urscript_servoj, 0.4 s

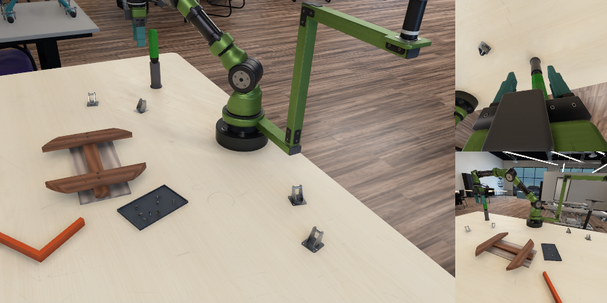R joints 48 44 -47 63 0 101 -113, 164 -496 196, 1 0 -100, -13 -99 0, 66. Camera 602 977 674, -42 -74 -54, -88 47 3
servoj([0.8373, 0.7764, -0.8126, 1.1032, 0.0036, 1.7649, -1.9667])
rq_move(75)

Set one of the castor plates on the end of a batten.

servoj([0.6472, 0.6437, -0.7910, 1.4066, 0.0236, 1.5295, -1.9787])
rq_move(146)
